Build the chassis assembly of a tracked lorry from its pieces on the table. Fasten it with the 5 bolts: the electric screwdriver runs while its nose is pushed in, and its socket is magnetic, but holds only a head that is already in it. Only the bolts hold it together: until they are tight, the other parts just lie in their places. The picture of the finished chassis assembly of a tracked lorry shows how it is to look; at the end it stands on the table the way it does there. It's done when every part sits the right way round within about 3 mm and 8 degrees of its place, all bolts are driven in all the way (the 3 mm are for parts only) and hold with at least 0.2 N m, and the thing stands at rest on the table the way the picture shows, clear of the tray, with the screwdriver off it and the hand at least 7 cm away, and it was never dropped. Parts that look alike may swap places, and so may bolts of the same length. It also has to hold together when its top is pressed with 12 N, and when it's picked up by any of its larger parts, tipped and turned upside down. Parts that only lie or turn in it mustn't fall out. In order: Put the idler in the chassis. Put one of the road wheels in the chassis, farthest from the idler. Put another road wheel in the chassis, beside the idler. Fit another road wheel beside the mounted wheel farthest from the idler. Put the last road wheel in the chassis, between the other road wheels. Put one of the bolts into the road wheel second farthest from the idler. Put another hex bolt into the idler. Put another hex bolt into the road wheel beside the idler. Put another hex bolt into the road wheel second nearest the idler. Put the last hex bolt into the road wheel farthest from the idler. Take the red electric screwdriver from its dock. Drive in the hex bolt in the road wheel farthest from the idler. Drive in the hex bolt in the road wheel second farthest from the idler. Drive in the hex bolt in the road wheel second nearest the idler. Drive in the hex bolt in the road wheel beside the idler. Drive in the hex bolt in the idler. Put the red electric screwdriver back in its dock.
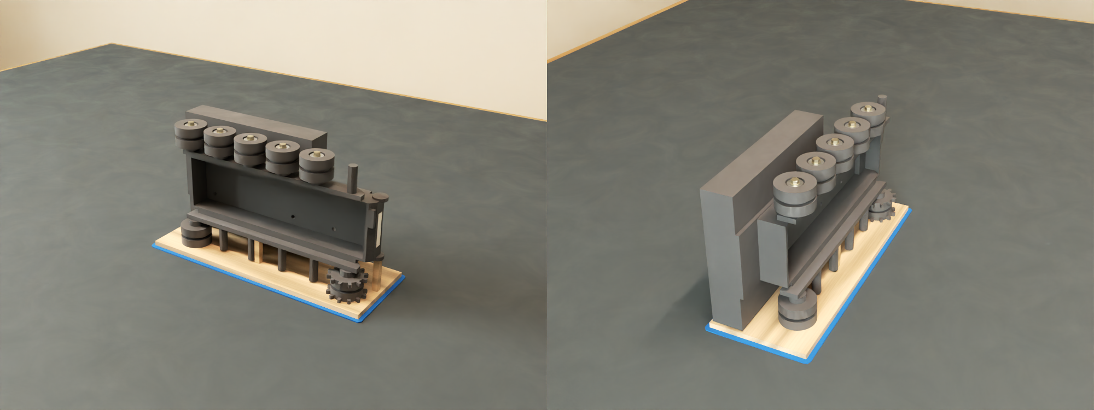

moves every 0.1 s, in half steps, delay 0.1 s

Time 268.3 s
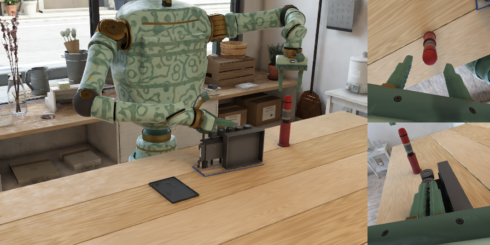C519 R546633633588527539540500408006e426610614 L603615678500600501401500511056e613553749

R496502501
R499502501
R499500501501498499500
R501500501
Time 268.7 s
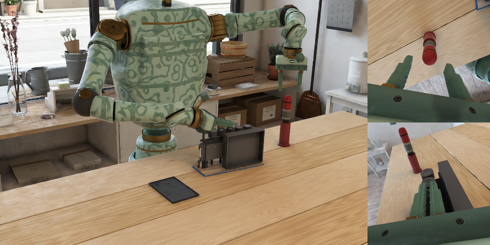C519 R546633633588528539541500409006e425609613 L603615678500600501401500511056e613553749

R501500501501498499500
R499500501
R497498503
R497500506499498499500
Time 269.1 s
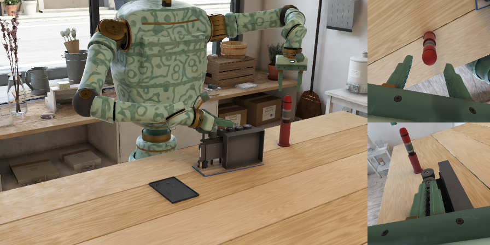C519 R546633633587527540541501409006e426609614 L603615678500600501401500511056e613553749

hold
R500500506
hold
R501500504
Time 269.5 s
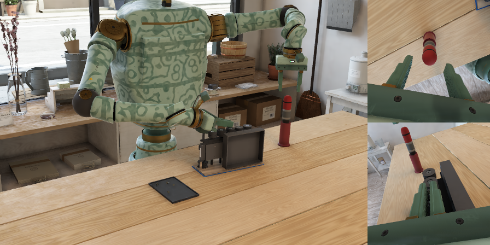C519 R546633634587527541542500409006e426610614 L603615678500600501401500511056e613553749

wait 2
R499502501
hold
R500504500
hold
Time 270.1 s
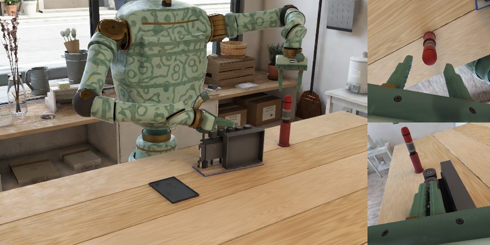C519 R546633634587527541542500409006e426610614 L603615678500600501401500511056e613553749

R500502500
R503500500
hold
R504502499
